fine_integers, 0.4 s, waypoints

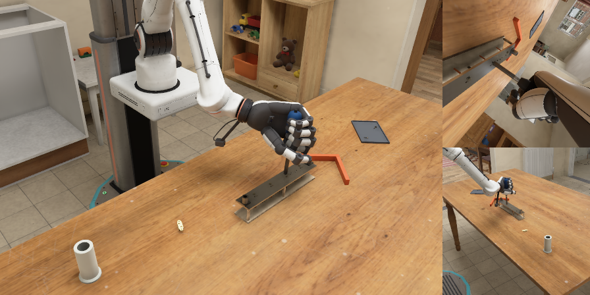R 798 -58 162, 96 -19 -19, 16 97 -18, 0, tips 50 92 145, 29 59 91, 7 55 93, -14 50 86, -30 48 82. Base. Camera 1228 -779 717, -60 58 -55, 69 73 1
79817,-5820,16211,149,17690,-2748,0,4954,9151,14535,2910,5876,9053,749,5478,9336,-1354,5010,8628,-3032,4812,8208,0,0,0

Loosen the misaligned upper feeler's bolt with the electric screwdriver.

79917,-1551,16215,-4141,17156,833,0,4926,9235,14488,2908,6528,8199,752,6352,8443,-1555,5913,7824,-3097,5582,7385,-6,5,-2
